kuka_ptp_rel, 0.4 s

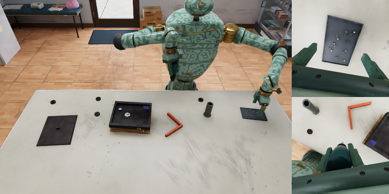R joints 114 49 -77 128 136 -111 76, 424 -154 282, 19 16 -97, 64 -77 0, 37. L joints 91 65 -93 99 -124 93 88, 499 377 62, 1 0 -100, 99 -15 1, 110. Torso joints 245. Base. Camera 1410 -311 991, -74 0 -68, 0 100 0

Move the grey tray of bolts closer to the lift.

R: GRIP(0.1)
L: PTP_REL {A1 -4.31, A2 -1.05, A3 -0.08, A4 -1.82, A5 -0.34, A6 -4.85, A7 1.79}
